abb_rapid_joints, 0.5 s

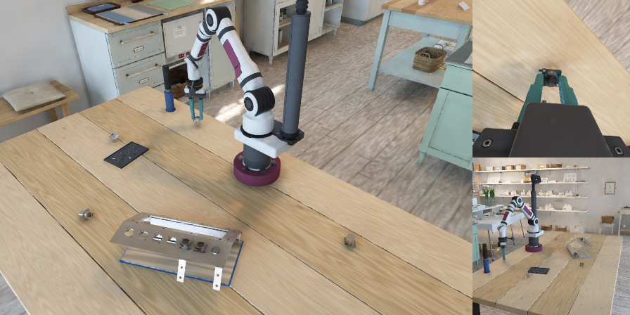R joints 101 40 104 -11 42 33, -72 -398 46, 1 1 -100, -58 81 0, 24. Camera 838 678 850, -59 -55 -59, -68 73 0
MoveAbsJ [100.6,40.4,103.7,-10.9,42.2,32.5], vmax, fine, tool0;
g_MoveTo 24.0;

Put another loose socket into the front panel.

MoveAbsJ [87.0,30.3,107.4,-15.0,48.8,32.9], vmax, fine, tool0;
g_MoveTo 15.7;
